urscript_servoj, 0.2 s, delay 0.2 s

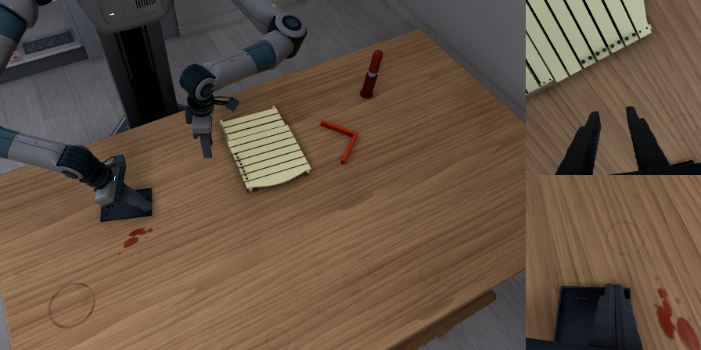R joints 58 49 -73 100 -103 57 161, 635 -189 20, 21 46 -86, 91 -42 0, 0. L joints 74 19 -76 97 -104 100 140, 594 35 123, 1 0 -100, 90 -43 0, 36. Torso joints 685. Base. Camera 1363 -197 1133, -50 27 -82, 46 89 2
servoj([1.0110, 0.8471, -1.2823, 1.7453, -1.7914, 0.9882, 2.8130]) # right
rq_move(255) # right
servoj([1.2970, 0.3317, -1.3346, 1.6990, -1.8237, 1.7413, 2.4404]) # left
rq_move(183) # left
set_torso([0.685])
set_base([0.000, 0.000, 0.0000])

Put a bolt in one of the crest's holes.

servoj([1.0263, 0.8472, -1.2838, 1.7551, -1.7913, 1.0067, 2.7971]) # right
rq_move(237) # right
servoj([1.2908, 0.3178, -1.3542, 1.7326, -1.8177, 1.7298, 2.5906]) # left
set_base([0.000, 0.000, 0.0001])
